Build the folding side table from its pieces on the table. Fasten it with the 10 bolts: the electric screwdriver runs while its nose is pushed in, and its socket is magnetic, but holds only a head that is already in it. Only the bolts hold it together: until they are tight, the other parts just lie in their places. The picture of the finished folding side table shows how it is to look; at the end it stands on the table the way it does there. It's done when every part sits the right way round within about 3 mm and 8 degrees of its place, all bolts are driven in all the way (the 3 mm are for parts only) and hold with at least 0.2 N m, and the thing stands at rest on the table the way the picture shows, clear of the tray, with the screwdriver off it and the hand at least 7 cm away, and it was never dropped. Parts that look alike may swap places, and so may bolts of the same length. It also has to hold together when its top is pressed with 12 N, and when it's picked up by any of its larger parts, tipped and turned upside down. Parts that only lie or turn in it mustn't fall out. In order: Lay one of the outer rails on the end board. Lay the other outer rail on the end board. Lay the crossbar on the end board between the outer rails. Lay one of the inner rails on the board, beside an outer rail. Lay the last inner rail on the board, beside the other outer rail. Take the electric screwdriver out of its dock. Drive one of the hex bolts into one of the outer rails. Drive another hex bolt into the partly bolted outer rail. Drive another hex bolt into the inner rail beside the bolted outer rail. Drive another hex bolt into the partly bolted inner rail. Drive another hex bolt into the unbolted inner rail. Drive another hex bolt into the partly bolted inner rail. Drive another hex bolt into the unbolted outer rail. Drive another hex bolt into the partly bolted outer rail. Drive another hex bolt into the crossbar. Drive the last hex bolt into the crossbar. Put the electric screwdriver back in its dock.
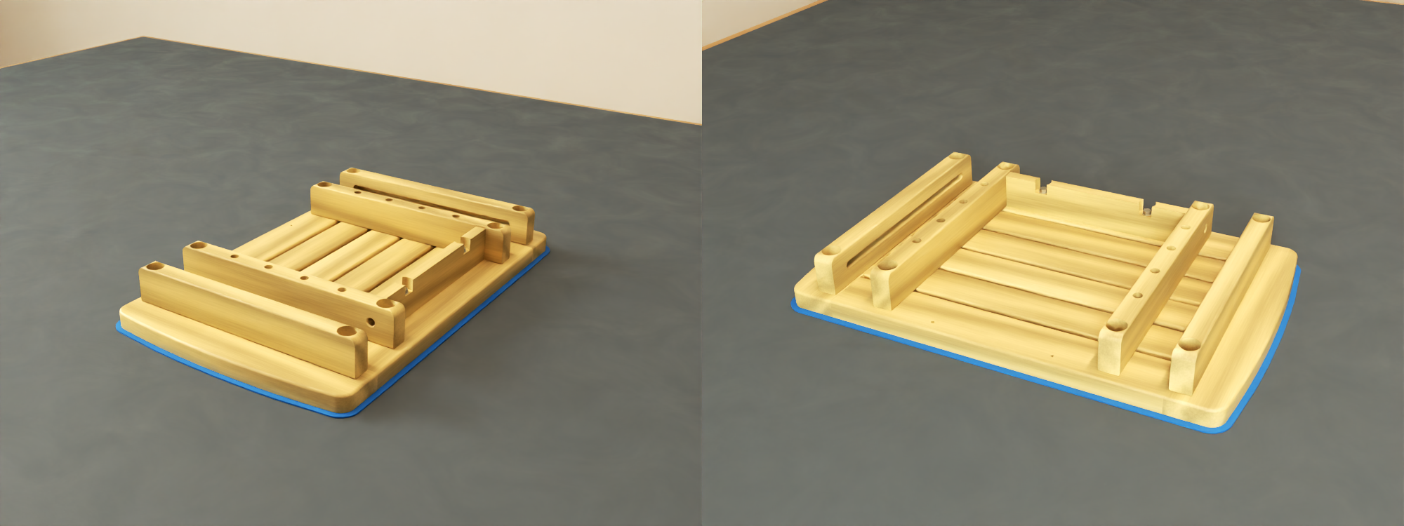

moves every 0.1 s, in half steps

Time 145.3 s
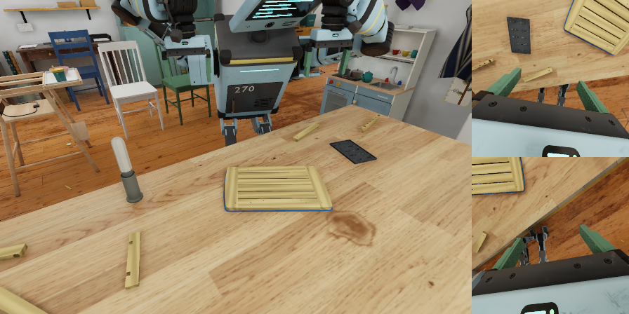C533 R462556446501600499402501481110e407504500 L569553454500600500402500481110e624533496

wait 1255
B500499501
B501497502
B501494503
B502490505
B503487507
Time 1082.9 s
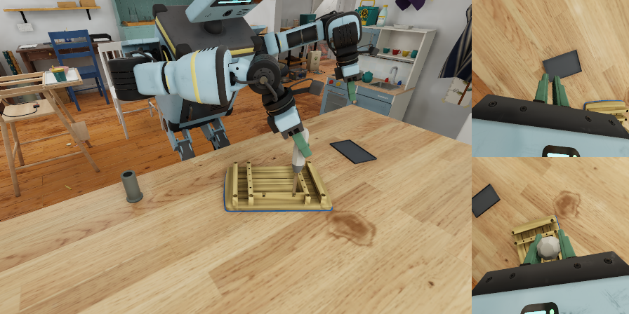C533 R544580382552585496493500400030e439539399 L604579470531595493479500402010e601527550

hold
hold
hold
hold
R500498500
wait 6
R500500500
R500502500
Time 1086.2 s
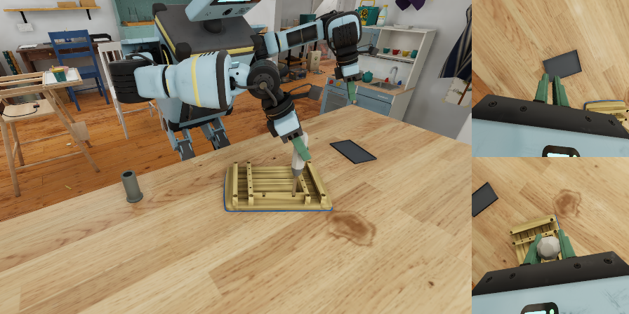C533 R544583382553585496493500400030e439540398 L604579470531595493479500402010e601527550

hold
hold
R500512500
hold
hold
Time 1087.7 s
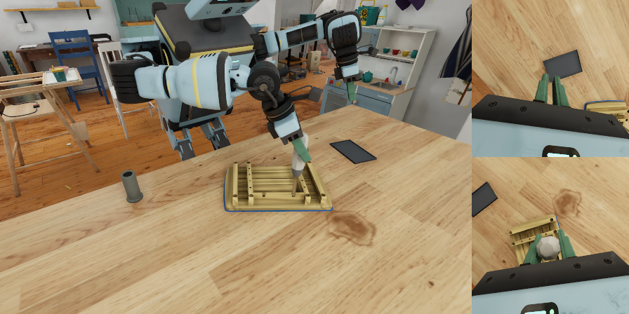C533 R544583382553585496493500400030e439540398 L604579470532595492479499402010e601526550

R500510500e500500500
Le500506500
R500510500e500500500
Le501506499
R499510501
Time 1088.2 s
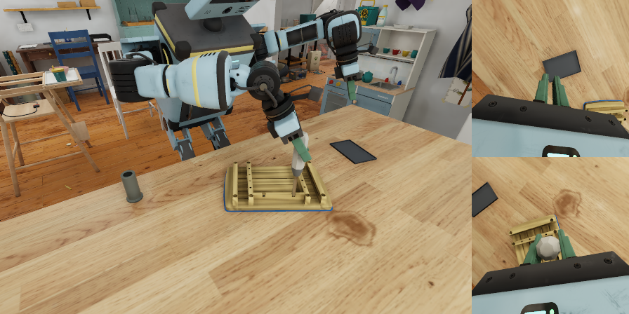C533 R544584382553585496493500400030e439540398 L604579470532595493479500402010e601526550

hold
R500510500
hold
hold
hold
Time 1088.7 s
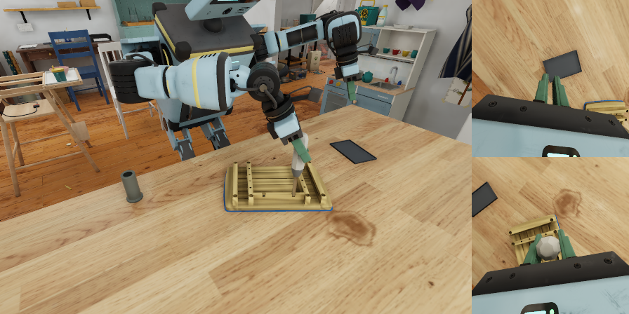C533 R544584382553585496493500400030e439540398 L604579470532595493479500402010e601527550

hold
hold
hold
hold
hold
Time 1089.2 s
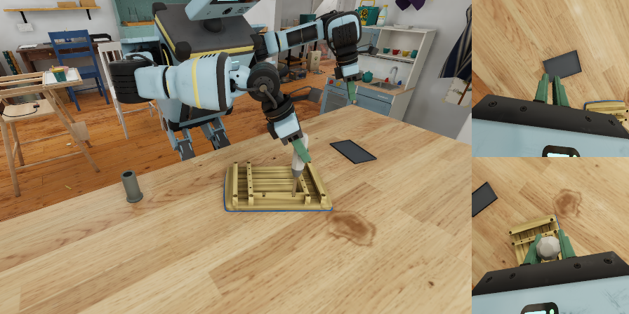C533 R544584382553585496493500400030e439540398 L604579470532595493479500402010e601527550

hold
hold
hold
hold
hold
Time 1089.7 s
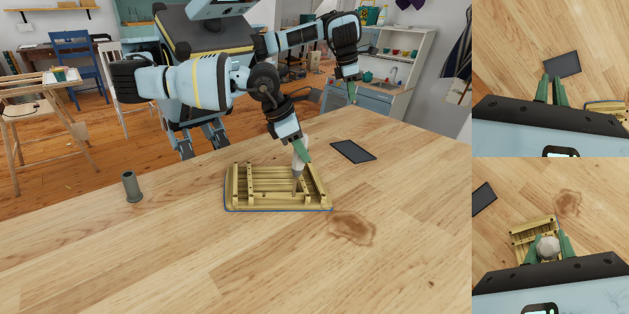C533 R544584382553585496493500400030e439540398 L604579470532595493479500402010e601527550

hold
hold
hold
hold
hold
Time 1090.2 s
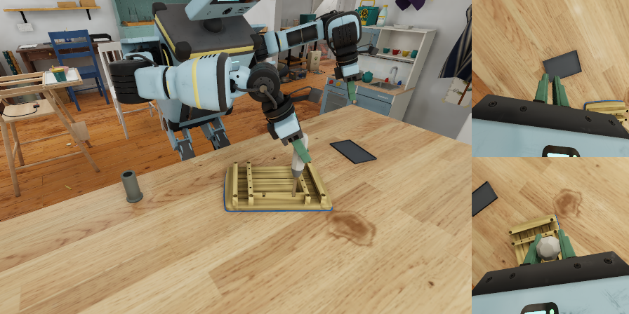C533 R544584382553585496493500400030e439540398 L604579470532595493479500402010e601527550

hold
R497508500
hold
hold
R500508500
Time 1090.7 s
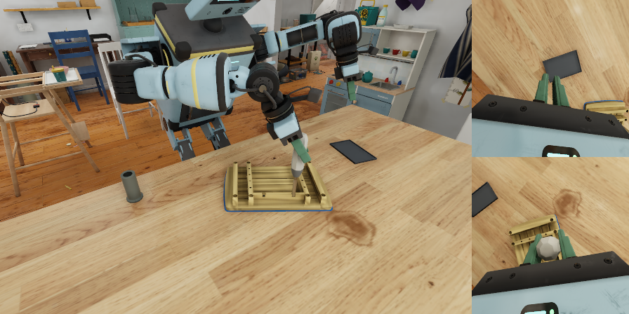C533 R544584382553585496493500400030e439540398 L604579470532595493479500402010e601527550

hold
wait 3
R499510501
hold
R500510500
hold
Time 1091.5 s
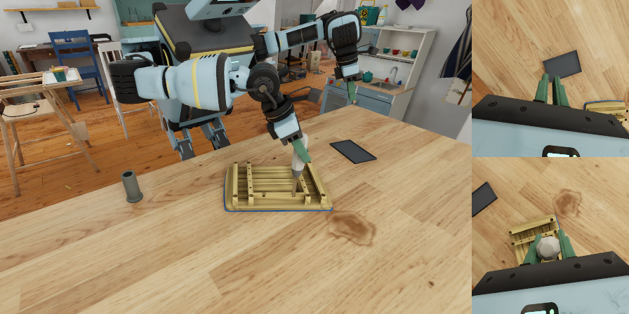C533 R544584382553585496493500400030e439540398 L604579470532595493479500402010e601527550

hold
R500510500
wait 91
R500504500
R499498499
R499490499
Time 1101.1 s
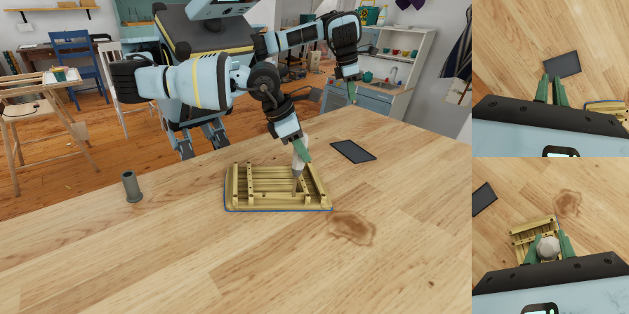C533 R544584382553585496493500400030e439540398 L604579470532595493479500402010e601527550

R500478500
R500452500
R492438500e499466504
R465442502500496500500
R435452502500492500500
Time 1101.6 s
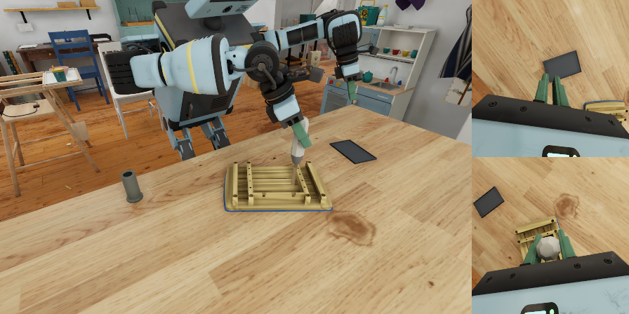C533 R541572382553585497494500400030e437535398 L604579470532595493479499402010e601525550

R412474505501490501500
R407484511500488500500
R404490511500486500500e406502494 L500500500
R404492508501488501500 Le499506499
R404492508501488501500e411506507
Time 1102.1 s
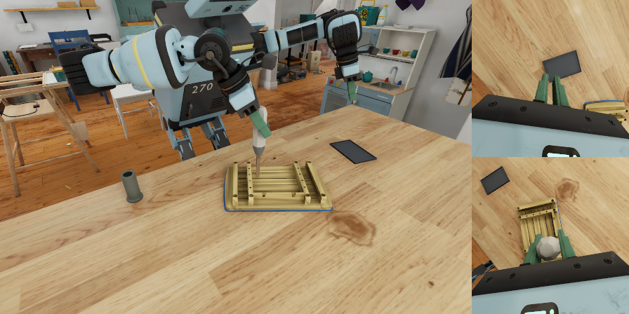C533 R516567384553585502505500400030e412535396 L604579470532595492479499402010e601526550

R403496510501488501500
R405486507500488500500
R405488504500488500500
R404490505501488501500e420508523
R405488507501488501500
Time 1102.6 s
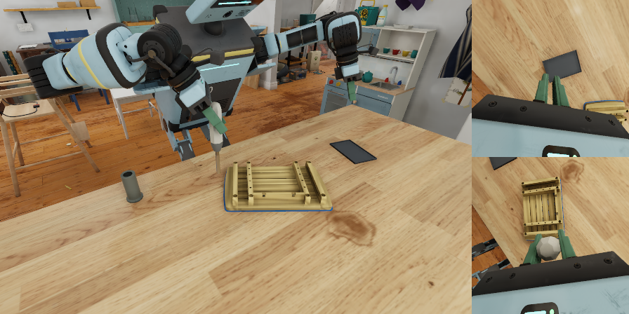C533 R489565386552585508515500401030e389538401 L604579470532595493479500402010e601528550

R404490508500486500500
R403490510500486500500
R403490510500488500500e430510539
R404490508501488501500
R404490508501488501500
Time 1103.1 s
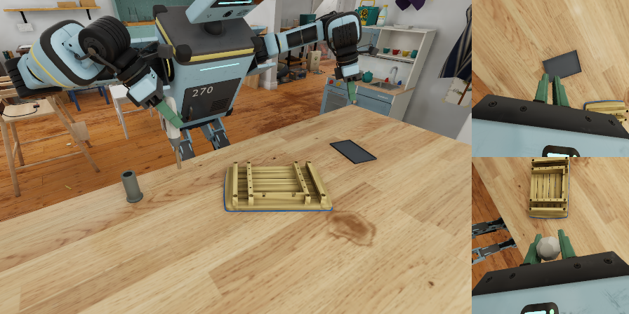C533 R463563388550585514527500404030e369542410 L604579470532595493479500402010e601527550

R404492508500488500500
R404492508500488500500
R405492507501488501500
R404490505501488501500
R407492505500488500500
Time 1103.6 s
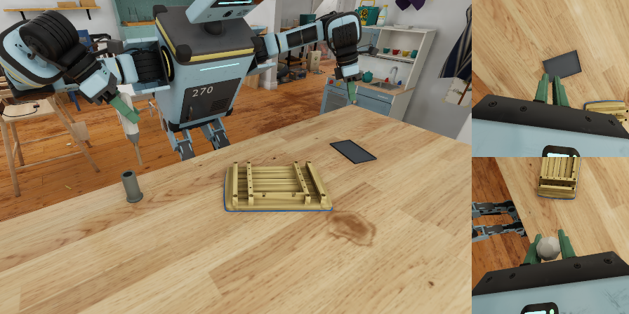C533 R436560389548585519537500407030e355546422 L604579470532595493479500402010e601527550

R435506505500492500500
R466520504501496501500
R487522502
R497516500500498500500
R500508500
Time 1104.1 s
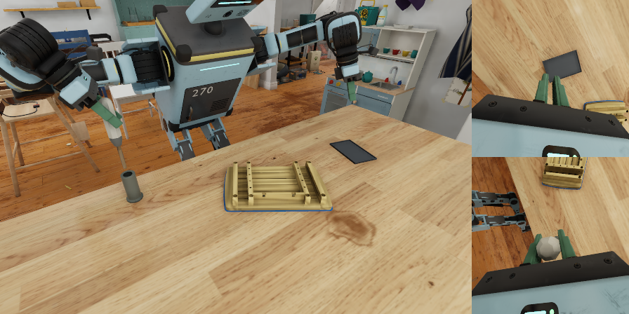C533 R427564390547585522542500409030e351549428 L604579470532595493479500402010e601527550

hold
hold
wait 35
R499502501
R499508501
R497518500
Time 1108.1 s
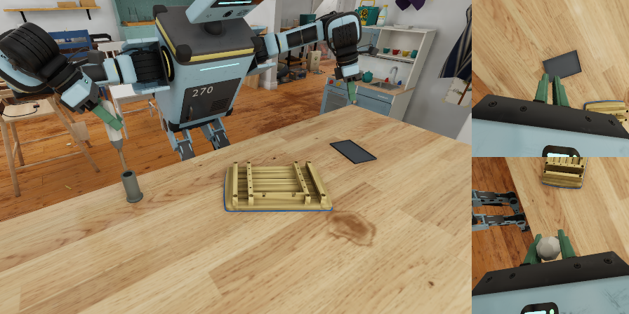C533 R427566390548585522542500409030e350549428 L604579470532595493479500402010e601527550

R497528500
R499540499
R499550499
R500556500
R501556501
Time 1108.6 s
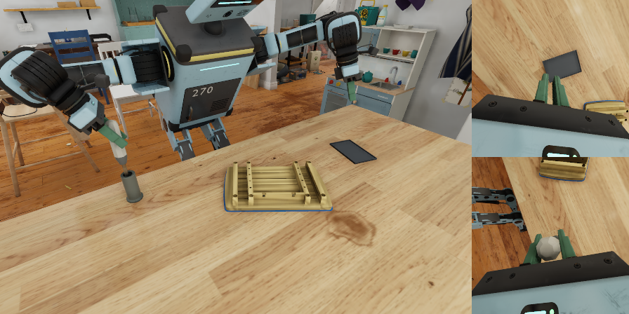C533 R427580390548585522542500409030e348550431 L604579470532595493479500402010e601527550

R501548501
R500540500
R500530500
R500518500
R499510501
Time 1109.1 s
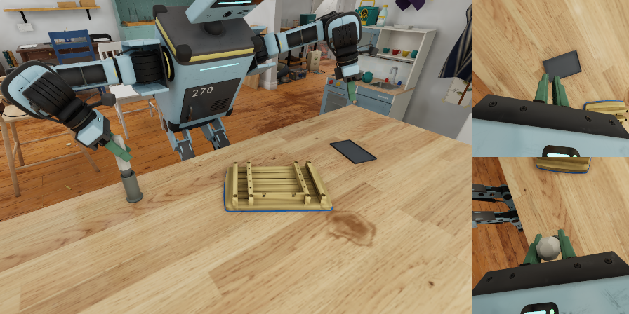C533 R427589390547585522542500409030e347551433 L604579470532595493479500402010e601527550

R500508500
R500506500
R499502499
hold
R499500499
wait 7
R499502499500500500528
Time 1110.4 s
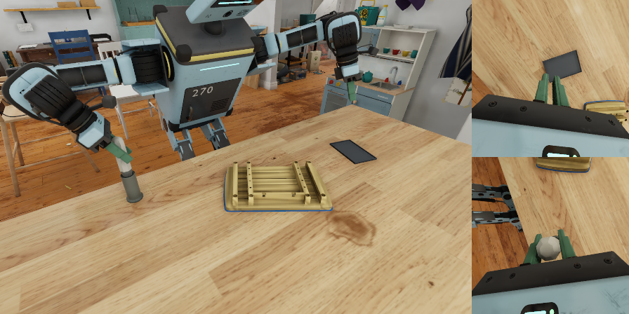C533 R427590390548585522542500409030e347551433 L604579470532595493479500402010e601527550

hold
hold
R500500500499500501500
hold
hold
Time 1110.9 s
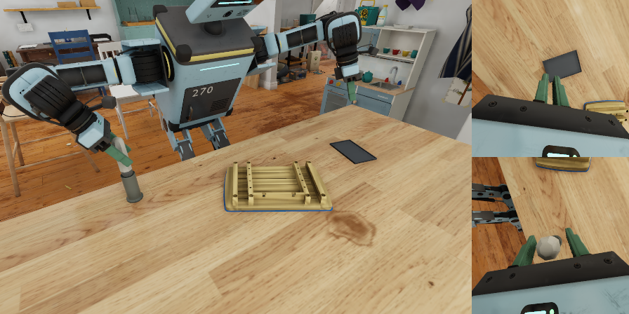C533 R427590390547585522542500409058e347551433 L604579470532595493479500402010e601527550

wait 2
R497496500
R493490499
R489480495
R483468492
R476458488
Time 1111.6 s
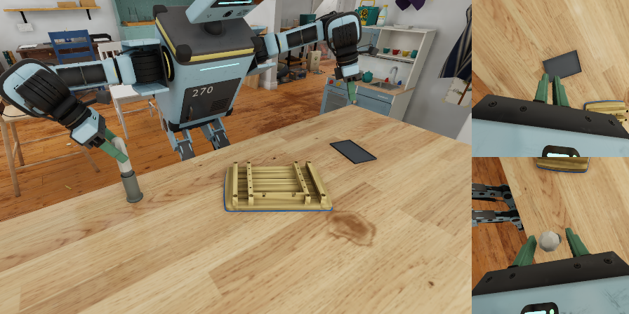C533 R424586389547585522542500409058e347551434 L604579470532595493479500402010e601527550

R470448485
R470448488
R474454489
R481464491
R487474493
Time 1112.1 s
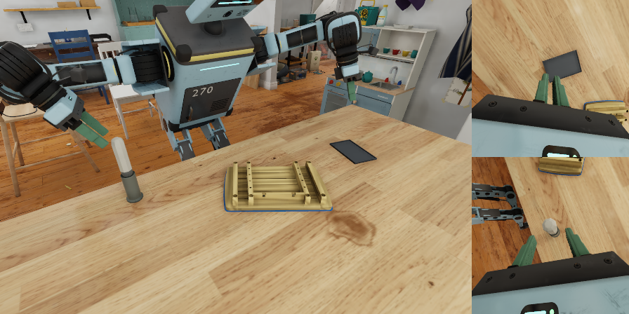C533 R417573386548585522542500409058e347550433 L604579470532595493479500402010e601527550

R493486496
hold
hold
hold
hold
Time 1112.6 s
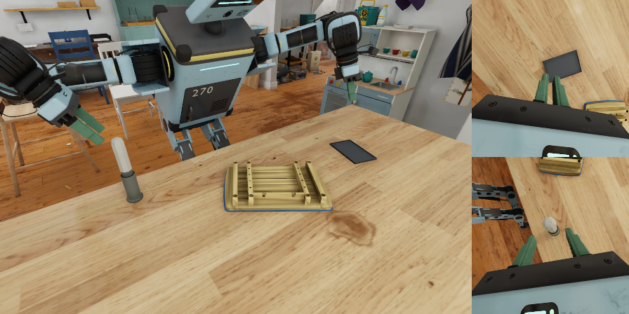C533 R416571385547585522542500409058e347550432 L604579470532595493479500402010e601527550

hold
hold
hold
hold
hold
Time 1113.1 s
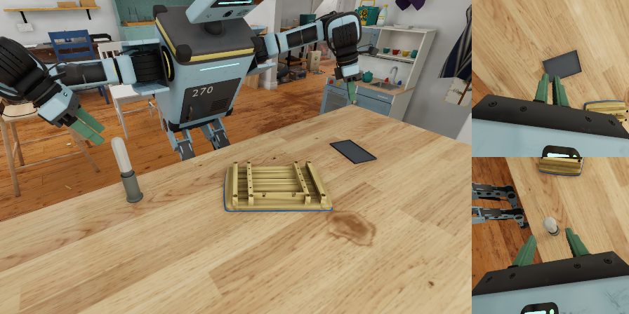C533 R416571385547585522542500409058e347550432 L604579470532595493479500402010e601527550

done
